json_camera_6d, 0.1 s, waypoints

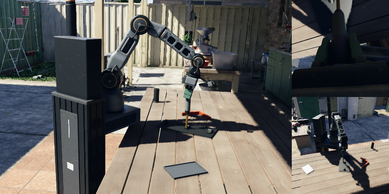R 220 -10 1572, -23 93 30, -28 23 -93, 34. Base. Camera 571, 3 -97 -25
{"arm": {"position": [0.220, -0.010, 1.572], "rotation": [0.934, 0.295, -0.202, -0.275, 0.232, -0.933], "gripper": 0.034}, "base": [0.000, 0.000, 0.000]}

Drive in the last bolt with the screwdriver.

{"arm": {"position": [0.219, -0.005, 1.572], "rotation": [0.936, 0.292, -0.197, -0.268, 0.228, -0.936], "gripper": 0.000}, "base": [0.000, 0.000, 0.000]}
